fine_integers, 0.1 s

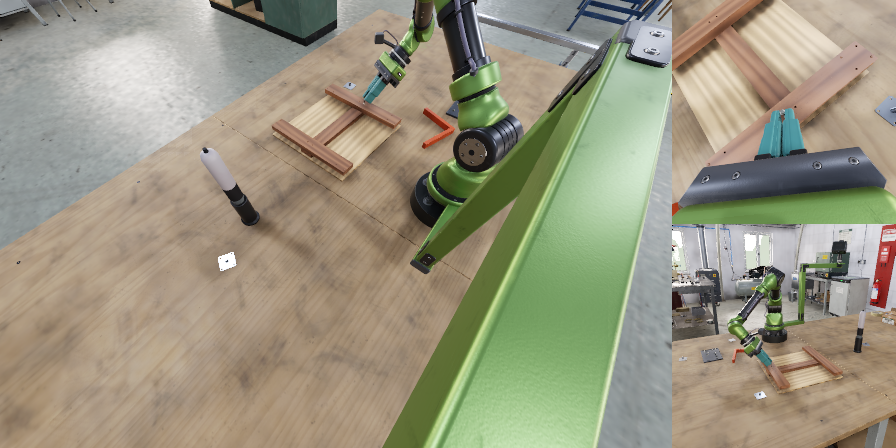R 381 -198 57, 34 55 -76, 84 -54 -2, 6. Camera 19 449 527, 29 -37 -88, -79 -61 0
38127,-19775,5744,-23458,-12595,-8398,617

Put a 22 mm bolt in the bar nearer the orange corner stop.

38194,-19853,5645,-23444,-12604,-8338,47
